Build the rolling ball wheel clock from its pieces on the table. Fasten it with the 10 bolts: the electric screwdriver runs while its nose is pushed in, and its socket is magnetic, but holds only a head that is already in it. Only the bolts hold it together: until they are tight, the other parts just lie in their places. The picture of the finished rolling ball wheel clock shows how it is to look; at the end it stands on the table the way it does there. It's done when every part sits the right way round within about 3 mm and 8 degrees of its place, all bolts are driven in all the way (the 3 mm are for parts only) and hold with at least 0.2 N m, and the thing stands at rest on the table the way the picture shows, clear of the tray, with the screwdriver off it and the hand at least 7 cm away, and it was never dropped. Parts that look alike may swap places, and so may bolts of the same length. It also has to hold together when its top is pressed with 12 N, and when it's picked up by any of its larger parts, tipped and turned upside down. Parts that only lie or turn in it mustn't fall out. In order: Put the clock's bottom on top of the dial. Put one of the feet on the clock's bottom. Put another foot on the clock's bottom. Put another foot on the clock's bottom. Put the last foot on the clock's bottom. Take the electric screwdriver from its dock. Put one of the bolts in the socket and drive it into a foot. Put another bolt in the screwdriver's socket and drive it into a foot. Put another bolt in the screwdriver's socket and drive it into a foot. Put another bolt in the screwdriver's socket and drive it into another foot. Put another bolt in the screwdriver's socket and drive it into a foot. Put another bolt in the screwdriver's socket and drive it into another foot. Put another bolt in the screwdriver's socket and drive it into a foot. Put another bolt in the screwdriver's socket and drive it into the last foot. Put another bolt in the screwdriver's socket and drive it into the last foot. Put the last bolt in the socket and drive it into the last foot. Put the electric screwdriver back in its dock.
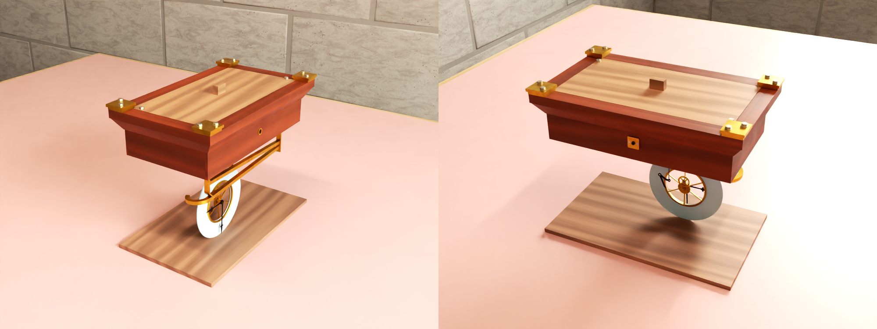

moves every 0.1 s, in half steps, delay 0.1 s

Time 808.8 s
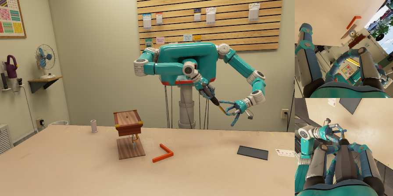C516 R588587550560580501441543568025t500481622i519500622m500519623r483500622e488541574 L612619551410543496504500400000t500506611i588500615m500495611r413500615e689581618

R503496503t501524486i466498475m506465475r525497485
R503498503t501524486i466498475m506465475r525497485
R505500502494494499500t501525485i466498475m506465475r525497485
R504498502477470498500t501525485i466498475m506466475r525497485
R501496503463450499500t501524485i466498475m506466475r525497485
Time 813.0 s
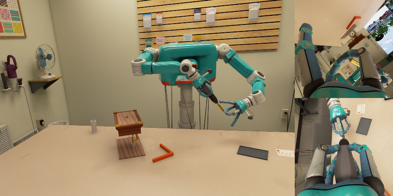C516 R585582549562578501432555452025t500481622i519500622m500519623r483500622e483540574 L613619551410543496505500400000t500505610i588500615m500496610r413500615e690581619

R466450503500500500500t501525485i466497474m506466476r525497485 L539496502498502495500
R451446498501502503500t501525485i465497474m506466476r525497485 L553494504496504485500t500501500i502500499m500500499r498500498
R437452494504504506500t501525485i466497474m506466476r525497485 L563490506492506474500t500504500i504500497m500496500r494500496
R423462486505506509500t501525485i466497474m506466476r525497485 L576486505488510464500t500506501i506500496m500493501r492500494
R414472482506508511500t501525485i466497474m506466476r525497485e452470520 L584484502485514454500i506500495r493500494
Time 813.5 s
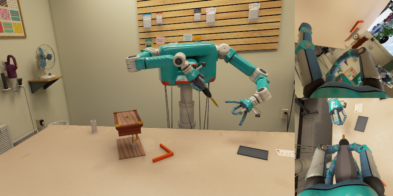C516 R572571548560580501429553454025t500481622i519500622m500519623r483500622e472533577 L627619552417556496501495400000t500507611i590500613m500494610r409500613e698572620

R413478479506510511500t501525485i466497474m506466476r525497485 L587482501485516450500i505500496e537436495
R410480476506510511500t501525485i465497474m506466476r525497485 L587480501486518448500t500501500
R409482477507510514500t501525485i466497474m506466476r525497485 L584482507488520449500
R403478477507512514500t501525485i466497474m506466476r525497485 L588478508489522447500r498500498
R406482480507512514500t501525485i466497474m506466476r525497485e465472524 L587482512491522446500r498500498
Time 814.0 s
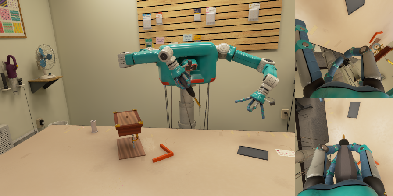C516 R547567541550587501419547465025t500481622i519500622m500519623r483500622e461527584 L652616552452588498479487403009t500511611i596500609m500489611r407500612e707555619

R410482480505510513500t501525485i466497474m506466476r525497485 L584480509495522447500r498500498
R411480478504510515500t501525485i466497474m506466477r525497485 L579484504497522453500r496500496
R409482477504512515500t501525484i466497474m506466476r525497485 L571492503498518460500
R409480477505512513500t501525484i466497474m506466476r525497485 L551494503498514471500
R409484479505512513500t501525484i466497474m506466476r525497485 L533492504499510482500
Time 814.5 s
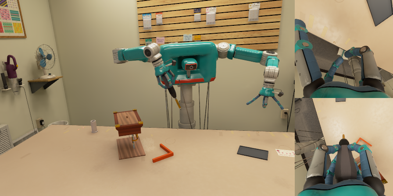C516 R521563534538593500410537477025t500481622i519500622m500519623r483500622e454521589 L675613554494600500457497410009t500511611i596500609m500489611r408500612e709545618

R408490481504512515500t501525485i466497474m506466476r525497485 L516492503500504491500
R406494480504514515500t501525485i466497474m506466476r525497485
R409494479502514514500t501525485i466497474m506466476r525497485
R409494479502512514500t501525485i466497474m506466476r525497485
R411492478502512514500t501525485i466497474m506466476r525497485 L499496502500500500500
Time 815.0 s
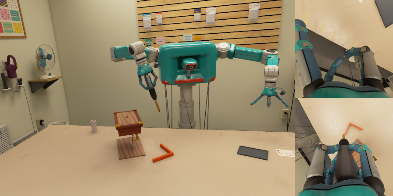C516 R495563527525597500404525489025t500481622i519500622m500519623r483500622e450519592 L678612554500600500454500411009t500511611i596500609m500489611r408500612e709544618

R411492474502512514500t501525485i466497474m506466476r525497485
R413492475501512513500t501525485i466497474m506466476r525497485
R412492476501514513500t501525485i466497474m506466476r525497485 Lr498500498
R409492477502514514500t501525485i466497474m506466476r525497485
R412494476501512513500t501525485i466497474m506466476r525497485 Lr496500496
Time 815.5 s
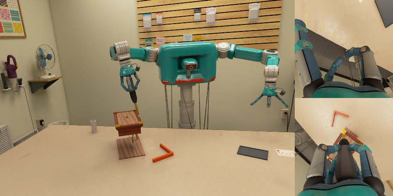C516 R469562520512599500401512502025t500481622i519500622m500519623r483500622e453518590 L678612554500600500454500411009t500511611i596500609m500489611r408500612e709544618

R418498479501512513500t501525485i466497474m506466476r525497485
R422504483501510513500t501525485i466497474m506466476r525497485
R439506489500508511500t501525485i466497474m506466476r525497485
R459508495499506508500t501525485i466497474m506466476r525497485
R477508498t501525485i466497474m506466476r525497485
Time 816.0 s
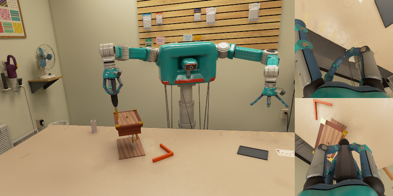C516 R449565514502600501401502512025t500481622i519500622m500519623r483500622e459518585 L678612554500600500454500411009t500511611i596500609m500489611r408500612e709544618

R489508500499502502500t501525485i466497474m506466476r525497485
Rt501525485i466497474m506466476r525497485
Rt501525485i466497474m506466476r525497485 L501498503
R501494503t501524485i466497474m506466476r525497485
Rt501524485i466497474m506466476r525497485
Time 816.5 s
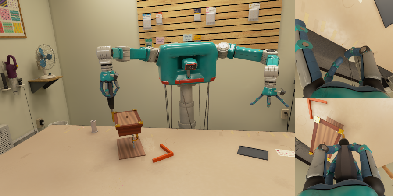C516 R447567514500600500401500513025t500481622i519500622m500519623r483500622e460519585 L678612554500600500454500411009t500511611i596500609m500489611r408500612e709544618

Rt501525485i466497474m506466476r525497485
Rt501525485i466497474m506466476r525497485
Rt501525485i466497474m506466476r525497485
Rt501525485i466497474m506466476r525497485
Rt501525485i466497474m506466476r525497485
Rt501524485i466497474m506466476r525497485
Rt501524485i466497474m506466476r525497485
Rt501525485i466497474m506466476r525497485
Rt501525485i466497474m506466476r525497485
R503494503t501525485i466497474m506466476r525497485
R508496501t501525485i466497474m506466476r525497485
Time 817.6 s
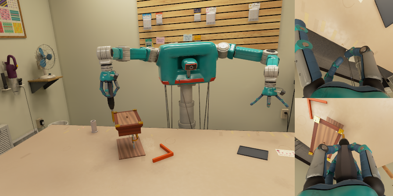C516 R447567514500600500401500513025t500481622i519500622m500519623r483500622e460519585 L678612554500600500454500411009t500511611i596500609m500489611r408500612e709544618

R515496500497500501500t501525485i466497474m506466476r525497485
R522498499t501525485i466497474m506466476r525497485
R524498500497500501500t501524485i466497474m506466476r525497485
R521500503t501524485i466497474m506466476r525497485
R514502504t501525485i466497474m506466476r525497485
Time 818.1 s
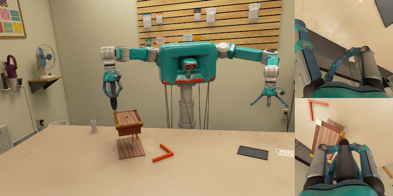C516 R452568513499600499401500513025t500481622i519500622m500519623r483500622e458520586 L678612554500600500454500411009t500511611i596500609m500489611r408500612e709544618

R505502502t501525485i466497474m506466476r525497485
R503500503t501525485i466497474m506466476r525497485
Rt501525485i466497474m506466476r525497485
Rt501524485i466497474m506466476r525497485
Rt501524485i466497474m506466476r525497485
